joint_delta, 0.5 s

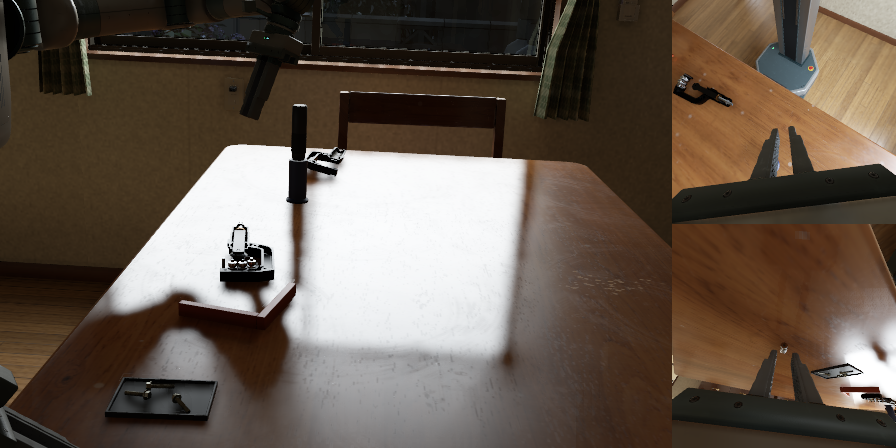R joints 75 94 -99 85 -36 41 -77, 520 -654 36, 59 40 -70, -56 83 0, 26. L joints 95 62 -86 98 -63 102 -98, 510 363 189, -30 -26 -92, -67 75 0, 18. Torso joints 604. Base. Camera 748 -1251 490, -3 95 -31, 100 5 4

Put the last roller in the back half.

R491491488492522485480500 B500500500
